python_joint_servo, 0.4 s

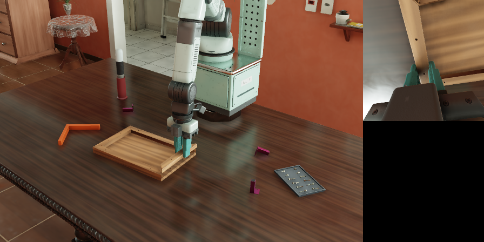R joints -26 53 -3 112 11 15 9, 397 144 44, 0 0 -100, 9 -100 0, 23. Camera 1365 983 815, -67 -58 -46, -65 76 0
arm.servo_j([-0.461, 0.925, -0.059, 1.959, 0.188, 0.265, 0.150])
arm.gripper.move(0.023)

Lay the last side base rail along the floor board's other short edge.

arm.servo_j([-0.462, 0.947, -0.059, 1.935, 0.189, 0.267, 0.152])
arm.gripper.move(0.000)
